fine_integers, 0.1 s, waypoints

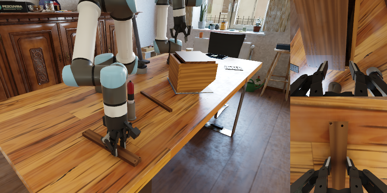R 572 -781 28, 1 0 -100, 6 -100 0, 36. L 348 3 299, 11 11 -99, -70 -69 -16, 55. Camera 989 -1130 489, -58 69 -43, 76 64 1
57246,-78080,2787,31398,915,175,3595,34835,260,29925,-27655,11581,-975,5504

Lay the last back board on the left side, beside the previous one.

57157,-77751,4778,31388,779,83,2620,35380,-1182,30558,-28496,11856,-1359,5503
